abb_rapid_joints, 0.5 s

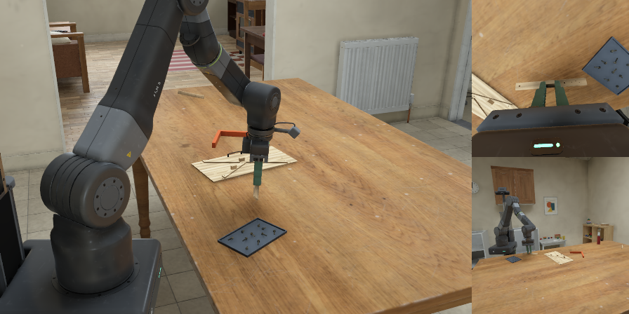R joints -56 48 83 4 50 59, 395 404 838, -4 3 -100, -9 -100 -3, 17. Torso joints 432. Base. Camera 312 -816 1420, 2 92 -39, 100 -2 0
MoveAbsJ [-56.0,47.8,83.1,3.8,49.7,58.6], vmax, fine, tool0;
g_MoveTo 17.0;
Set_torso [431.9];
Set_base [0.0,0.0,0.0];

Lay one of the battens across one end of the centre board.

MoveAbsJ [-72.6,48.5,85.9,-17.6,39.5,74.6], vmax, fine, tool0;
g_MoveTo 10.0;
